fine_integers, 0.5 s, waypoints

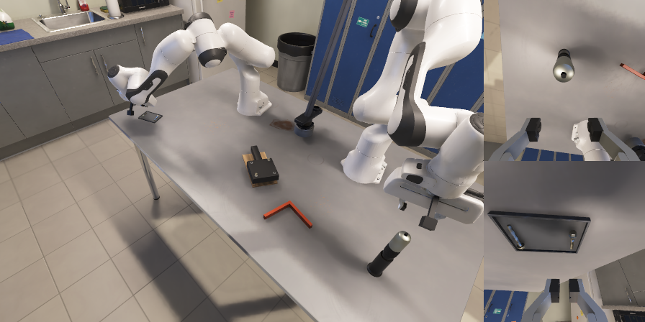R 544 -710 73, -41 -21 -89, 45 -89 0, 11. L 405 603 282, 0 0 -100, 25 -97 0, 56. Camera 1023 556 841, -51 -51 -69, -72 69 2
54397,-71000,7290,28689,6870,-7057,1078,40513,60334,28231,-31153,-4013,-41,5602

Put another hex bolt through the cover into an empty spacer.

54568,-71793,7187,28720,6657,-7161,1078,40504,60342,28229,-31161,-4016,-46,5602
